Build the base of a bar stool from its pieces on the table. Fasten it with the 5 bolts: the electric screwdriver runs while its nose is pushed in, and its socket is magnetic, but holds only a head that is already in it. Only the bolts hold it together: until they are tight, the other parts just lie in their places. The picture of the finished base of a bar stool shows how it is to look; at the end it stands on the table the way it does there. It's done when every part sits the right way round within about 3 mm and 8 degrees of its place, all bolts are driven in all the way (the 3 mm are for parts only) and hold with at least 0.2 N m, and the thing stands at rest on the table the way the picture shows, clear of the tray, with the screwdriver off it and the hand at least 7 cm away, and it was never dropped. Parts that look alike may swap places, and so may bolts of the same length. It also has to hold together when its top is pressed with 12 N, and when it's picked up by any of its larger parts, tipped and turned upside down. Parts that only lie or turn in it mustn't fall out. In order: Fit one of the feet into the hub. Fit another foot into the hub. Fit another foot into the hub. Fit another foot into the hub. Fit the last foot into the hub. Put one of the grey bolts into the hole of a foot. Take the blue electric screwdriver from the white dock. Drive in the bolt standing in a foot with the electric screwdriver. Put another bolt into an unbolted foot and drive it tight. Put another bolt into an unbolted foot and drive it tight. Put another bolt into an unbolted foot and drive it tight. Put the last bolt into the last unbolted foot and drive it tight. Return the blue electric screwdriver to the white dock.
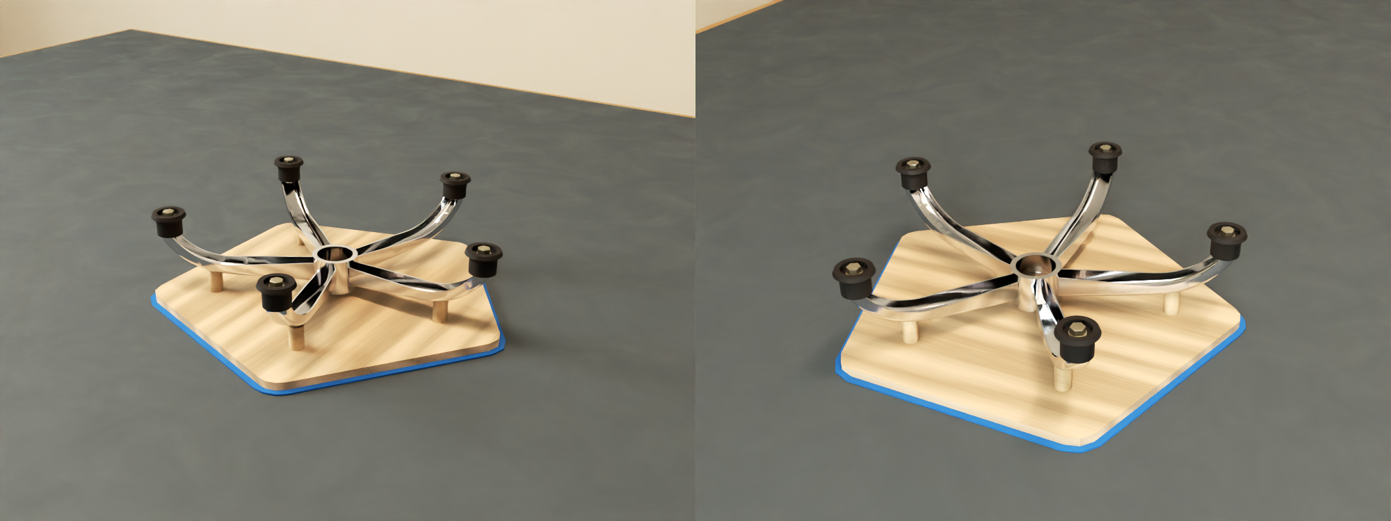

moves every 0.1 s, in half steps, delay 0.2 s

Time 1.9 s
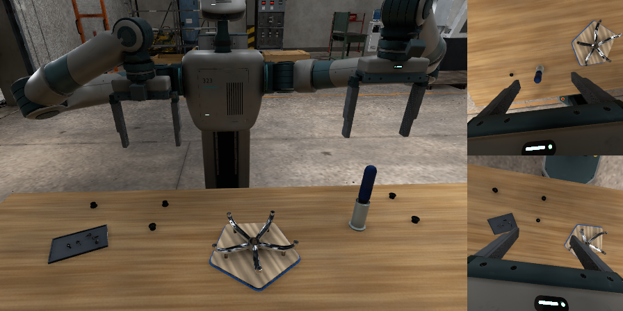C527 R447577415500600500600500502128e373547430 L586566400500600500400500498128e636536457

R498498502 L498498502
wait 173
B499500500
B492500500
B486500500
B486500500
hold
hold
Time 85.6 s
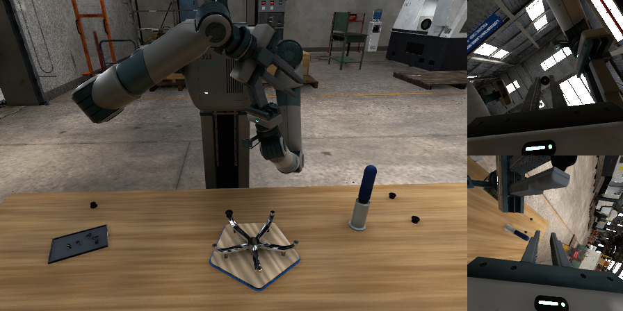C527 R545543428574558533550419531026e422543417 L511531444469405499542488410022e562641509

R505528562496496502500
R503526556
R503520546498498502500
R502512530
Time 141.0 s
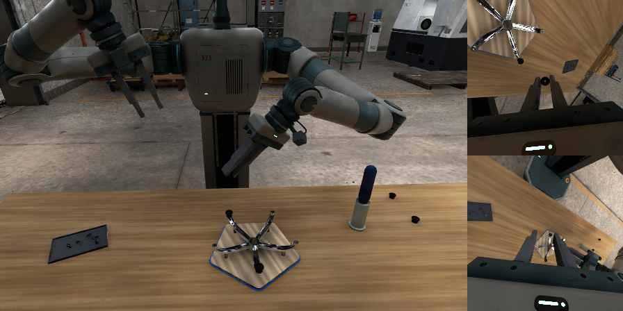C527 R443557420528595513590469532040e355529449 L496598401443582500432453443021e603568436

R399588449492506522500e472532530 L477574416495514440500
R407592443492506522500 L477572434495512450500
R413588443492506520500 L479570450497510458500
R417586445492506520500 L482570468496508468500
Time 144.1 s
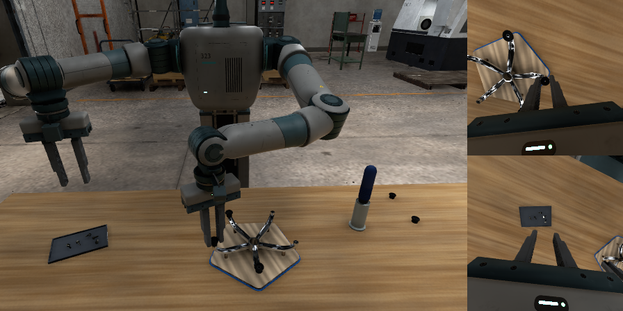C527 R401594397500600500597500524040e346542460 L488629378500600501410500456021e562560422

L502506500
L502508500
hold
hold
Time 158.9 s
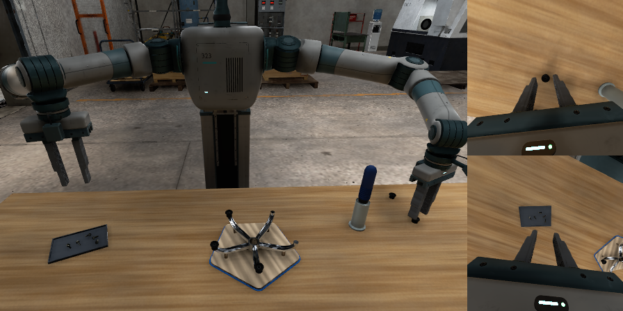C527 R401594397500600500597500524040e346542460 L641639414499600500410500456040e654549495

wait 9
L498502502500500500490
L498514502
L496524504
L496528504
L498524502
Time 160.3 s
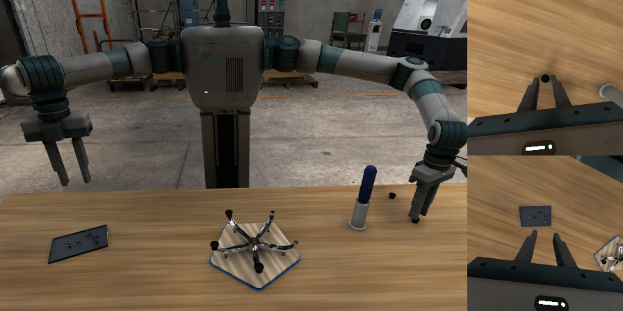C527 R401594397500600500597500524040e346542460 L641641414499600501410500456030e654550495

hold
L500506502
hold
hold
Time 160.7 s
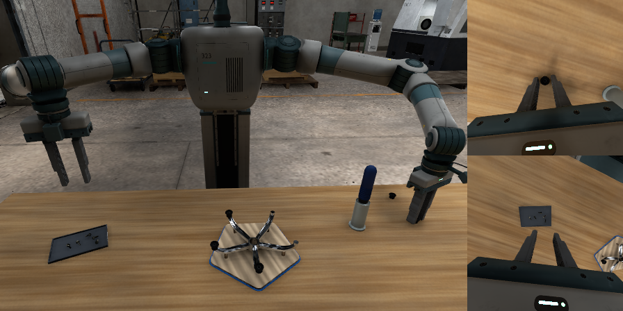C527 R401594397500600500597500524040e346542460 L641644414499600501410500456030e653551495

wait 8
L498498502498500500480
hold
hold
hold
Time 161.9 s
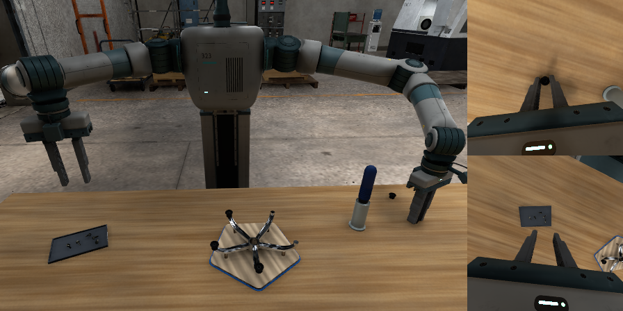C527 R401594397500600500597500524040e346542460 L641644414499600500410499456022e653551495

L500486502
L500464500
L498432498
L496404496
L480398480
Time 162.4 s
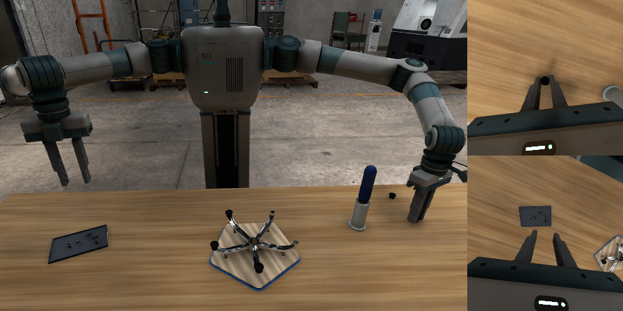C527 R401594397500600500597500524040e346542460 L641640414499600500410499456022e654549496

L455412455e487486452
L429438429
L413466411502500498500
L407484405
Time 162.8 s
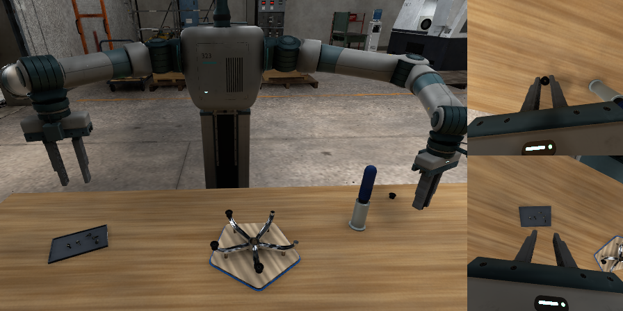C527 R401593397500600500597500524040e346542460 L635625408499600500410499456022e653546491

L403494405
L399496411
L391496423
L383496439
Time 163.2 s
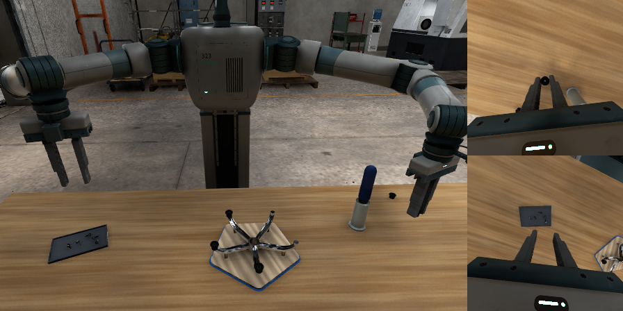C527 R401594397500600500597500524040e346542460 L622624394500600501410500456022e644550473

L375496456
L368496474
L366500488
L364500496
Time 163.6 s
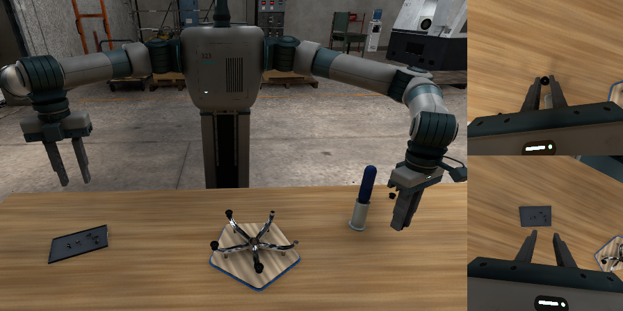C527 R401594397500600500597500524040e346542460 L603624383500600501410500456022e635552461

L366500500
L366498502500500502500e443508443
L366494502
L368494502
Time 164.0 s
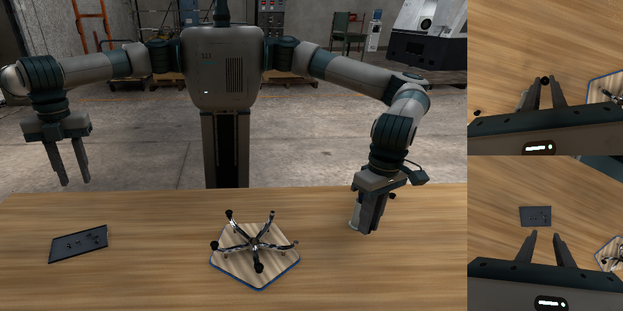C527 R401594397500600500597500524040e346542460 L580624382500600500410500456022e627555452

L372498500
L386502499
L402506497
L420512495
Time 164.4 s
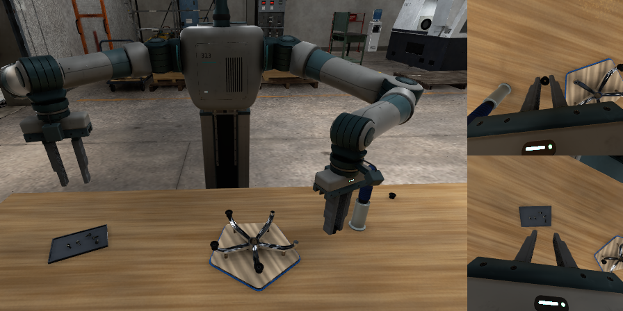C527 R401594397500600500597500524040e346542460 L559624382500600500410500456022e616556442

L432518493
L446520491
L458516491
L474512494
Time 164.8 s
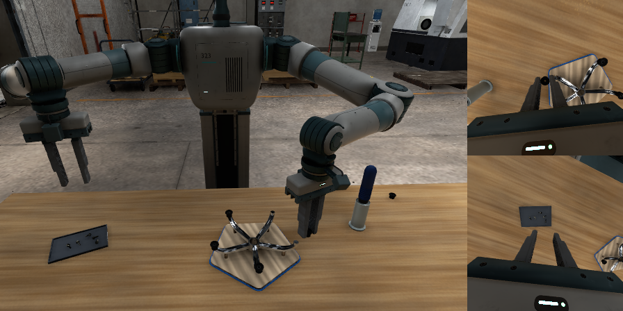C527 R401594397500600500597500524040e346542460 L545626381500600501410500456022e608558437

L486506498
hold
hold
hold
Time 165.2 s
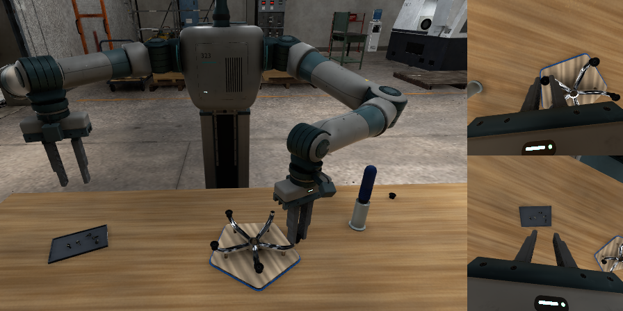C527 R401594397500600500597500524040e346542460 L540628379500600500410500456022e605559435

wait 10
L500500502
L500502504
L500506506
L502506506
L502506504
L502506502
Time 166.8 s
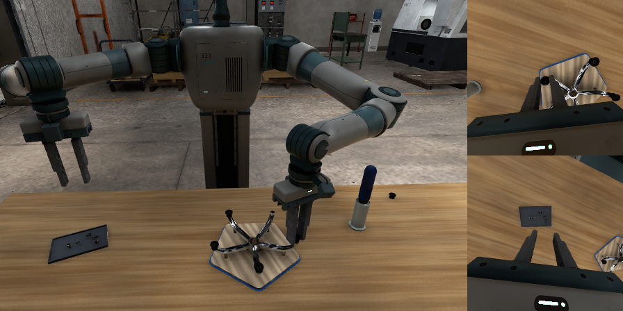C527 R401594397500600500597500524040e346542460 L540629380500600500410500456022e605560436

L502508500
L502508500
L502508500
hold
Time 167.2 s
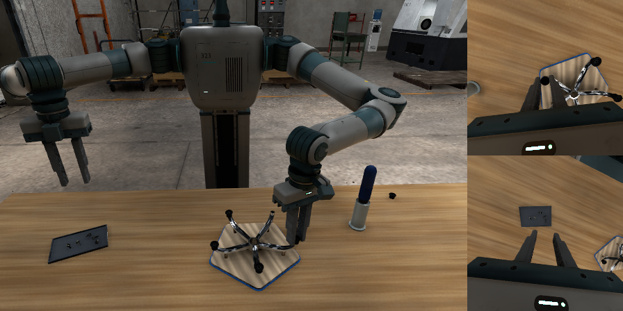C527 R401594397500600500597500524040e346542460 L540630380500600500410500456022e605560436

hold
hold
hold
hold
hold
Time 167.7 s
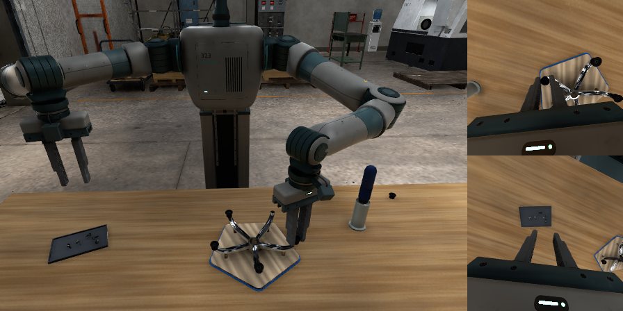C527 R401594397500600500597500524040e346542460 L540630380500600501410500456022e605560436

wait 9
L502502502
L502494504
L502490506
hold
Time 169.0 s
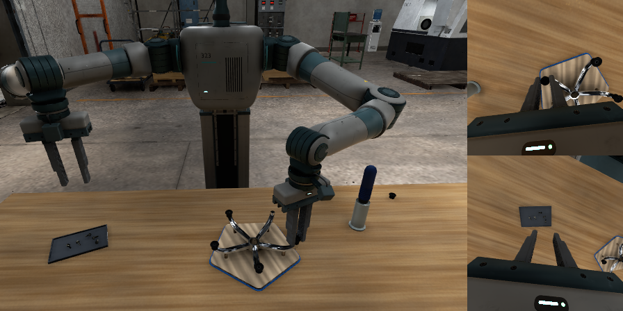C527 R401594397500600500597500524040e346542460 L540630380500600500410500456022e605560436

L502494504
L502500502
L502504500
L500506500
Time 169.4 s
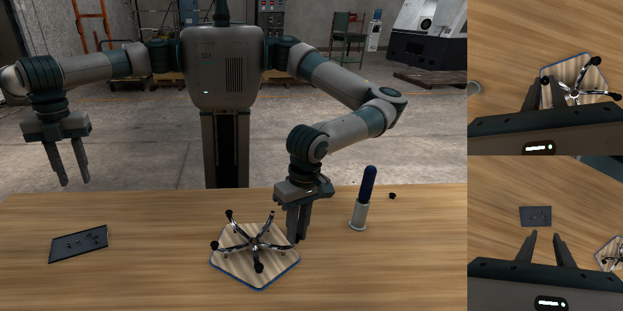C527 R401594397500600500597500524040e346542460 L540629380500600500410500456022e605560436

L500506500
L500508502
hold
hold
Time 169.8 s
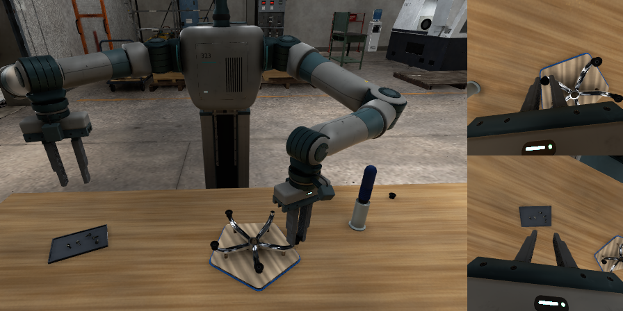C527 R401594397500600500597500524040e346542460 L540630380500600500410500456022e605560436

L502504502
hold
hold
hold
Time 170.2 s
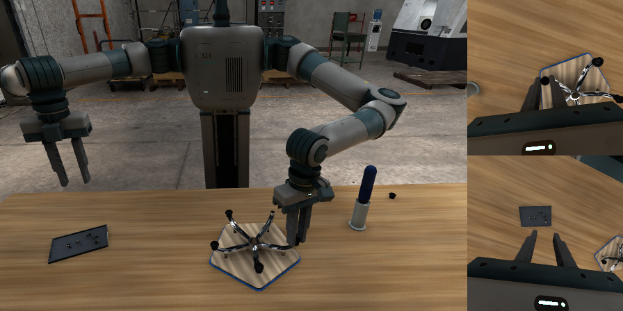C527 R401594397500600500597500524040e346542460 L541631380500600500410500456022e605561436

hold
L500500502
L500502502500500500515
L500504502500500500508
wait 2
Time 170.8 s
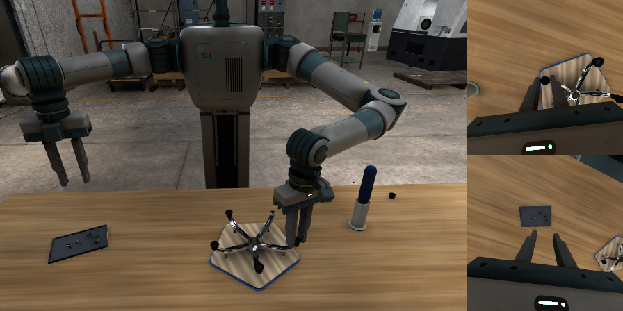C527 R401594397500600500597500524040e346542460 L540632380500600500410500456030e605561436

hold
L502494502
L502484502
L502478502
L502476502
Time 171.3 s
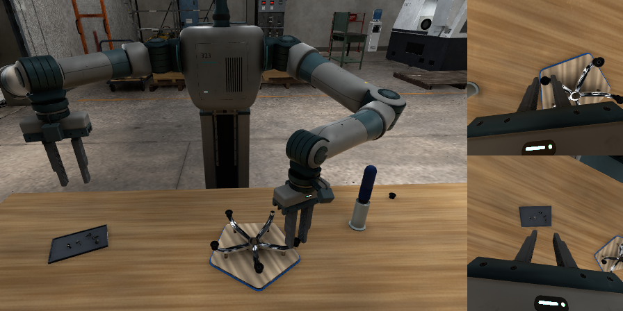C527 R401594397500600500597500524040e346542460 L541631380500600500410500456030e605561436

L500480502
L500488500500500500479
hold
hold
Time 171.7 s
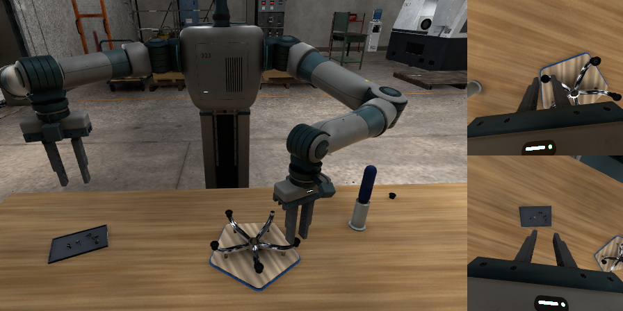C527 R401594397500600500597500524040e346542460 L540628380500600500410500456028e605559436

L502504502
L502508502
L502512504
L502512502
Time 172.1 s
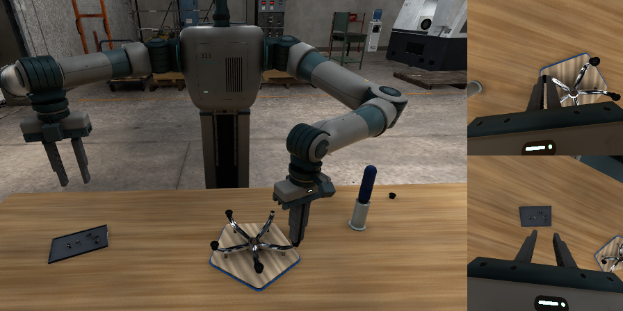C527 R401594397500600500597500524040e346542460 L541629380500600500410500456007e605559436

L500510502
L502508502
hold
L502508502
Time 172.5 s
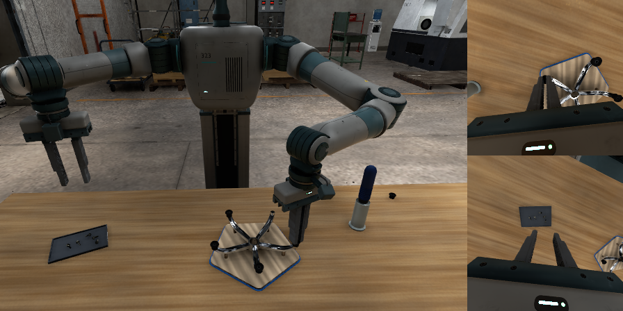C527 R401594397500600500597500524040e346542460 L541630380500600500410500456007e605560436

hold
hold
hold
hold
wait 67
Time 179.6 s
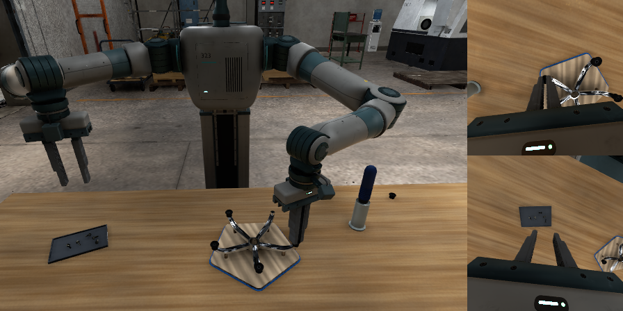C527 R401594397500600500597500524040e346542460 L540630380500600500410500456007e605560436

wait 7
L508504506
L522494516500498500500
L544480527
L574464537500496500500
L598454535
L620462523500496500500
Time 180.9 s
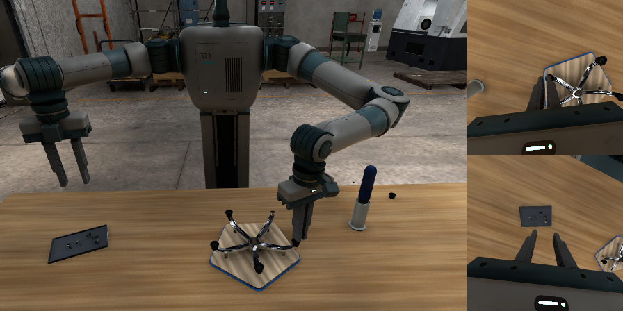C527 R401594397500600500597500524040e346542460 L546628383500600500411500455007e611559439

L630476510500496500500
L636490496
L638496488500496500500
L640498486500494500500
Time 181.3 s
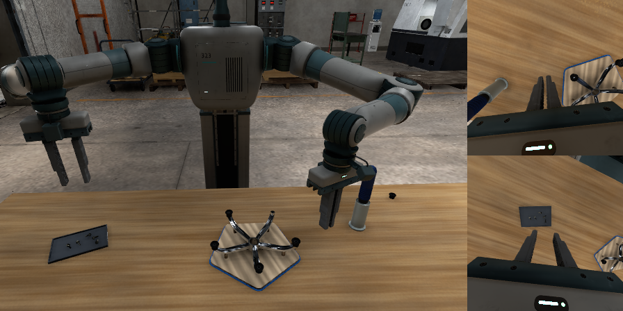C527 R401594397500600500597500524040e346542460 L569623385500600500412500453007e624555449

L638498486
L638498486500494498500
L638498488
L638498498500494498500
